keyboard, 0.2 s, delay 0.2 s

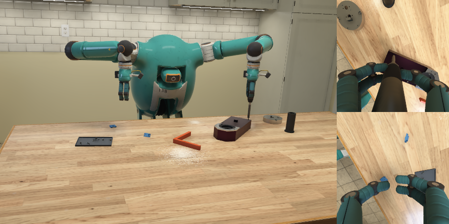R -184 375 1470, 1 100 1, -5 1 -100, 10, tips 0 -14 130, 12 13 131, -12 13 131. L 412 365 1558, 2 100 4, -19 4 -98, 19, tips 0 20 129, 12 -17 130, -12 -15 130. Base. Camera 527, 1 28 96, 100 -4 0

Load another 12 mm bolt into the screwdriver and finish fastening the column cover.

L> a1 f1 x15
